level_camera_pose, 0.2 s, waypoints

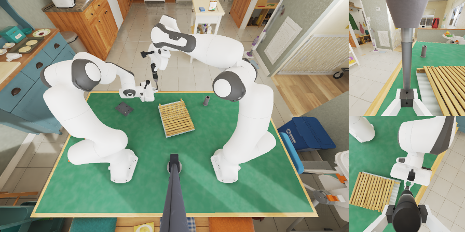R -139 517 685, -41 88 -24, -50 0 87, 36. L -152 741 681, 96 14 26, 26 0 -97, 1. Head 0 60. Camera 1656, 0 87 50, 100 0 0
R465629421459588476450500587036 L462685420596514526526500403001 E500500

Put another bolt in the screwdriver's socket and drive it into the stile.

R465630421459588477450500587026 L462685420596513526526500403000
